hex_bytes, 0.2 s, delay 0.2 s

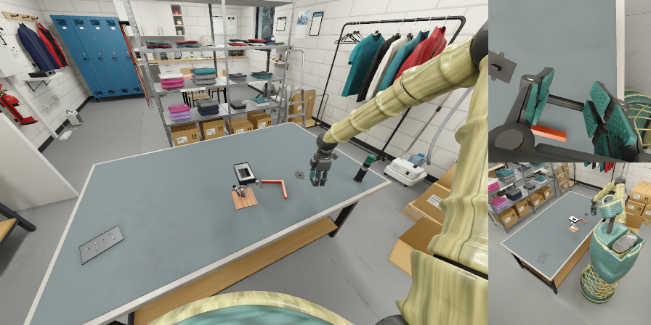R 381 592 615, 9 100 1, 1 0 -100, 52. Base. Head -9 38. Camera 711, 0 62 79, 100 0 0

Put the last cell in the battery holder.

66182162B81688A79C90F800800800800800
